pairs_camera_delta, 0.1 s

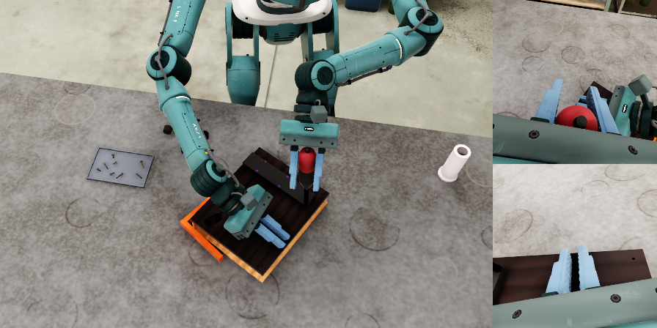R 76 164 1090, 74 64 21, -50 73 -47, 11. L 114 39 976, -9 99 5, -98 -10 19, 34. Base. Camera 1830, 0 -54 -84

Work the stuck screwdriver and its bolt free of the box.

R: position x=+0 y=+2 z=+2 rotation rx=+0.1 ry=-0.2 rz=+0.1 | L: position x=-5 y=+0 z=+1 rotation rx=-0.3 ry=+0.5 rz=-0.3 grip=-23 | base forward=+0 left=+0 turn_left=+0.0
